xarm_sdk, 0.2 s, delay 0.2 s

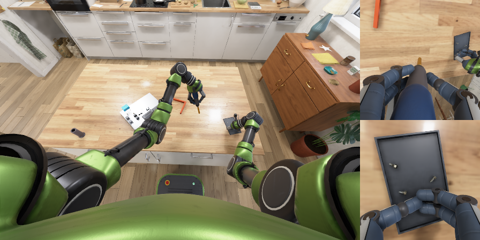R 540 -408 8, 25 -15 -96, 14 -97 19, 0, tips 0 -5 129, 12 4 130, -12 5 131. L 606 -92 254, -16 -25 -95, -7 -96 26, 18, tips 0 17 144, 12 -18 146, -12 -20 146. Base. Camera 102 1 876, 50 2 -87, 4 -100 0
right.set_servo_cartesian([539.7, -407.5, 7.8, 168.8, -12.8, 10.7])
right.set_gripper_position(0)
right.move_thumb(0.0, -5.4, 129.0)
right.move_index(11.5, 3.5, 130.3)
right.move_middle(-11.5, 4.9, 131.2)
left.set_servo_cartesian([606.0, -92.5, 253.8, 164.7, 8.2, -6.2])
left.set_gripper_position(123)
left.move_thumb(0.0, 16.5, 144.3)
left.move_index(11.5, -17.6, 145.8)
left.move_middle(-11.5, -20.0, 146.4)
base.move(0.0, 0.0, 0.0)

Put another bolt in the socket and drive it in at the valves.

right.set_servo_cartesian([539.7, -407.6, 7.8, 168.7, -12.9, 10.7])
right.set_gripper_position(52)
right.move_thumb(0.0, -12.8, 128.9)
right.move_index(11.5, 11.4, 130.1)
right.move_middle(-11.5, 12.2, 131.1)
left.set_servo_cartesian([606.2, -92.3, 254.6, 164.7, 8.1, -6.2])
left.set_gripper_position(25)
left.move_thumb(0.0, -11.4, 129.4)
left.move_index(11.5, 4.7, 136.4)
left.move_middle(-11.5, 6.8, 135.4)
base.move(0.1, 0.0, 0.0)
